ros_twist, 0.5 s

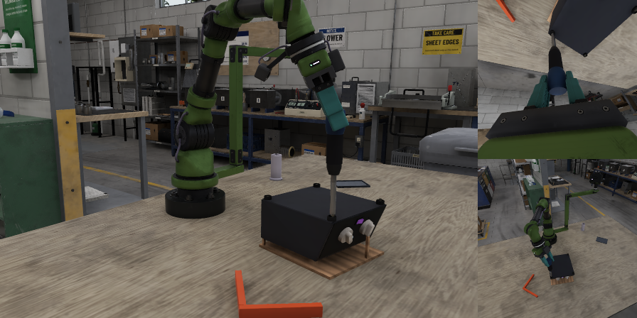R 486 -124 298, 35 24 -91, -54 84 1, 34. Camera 821 -805 378, -62 76 -20, 77 64 0

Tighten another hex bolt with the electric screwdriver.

twist: {linear: {x: 0.004, y: -0.001, z: 0.000}, angular: {x: 0.00, y: 0.03, z: 0.00}}
gripper: {position: 0.001}
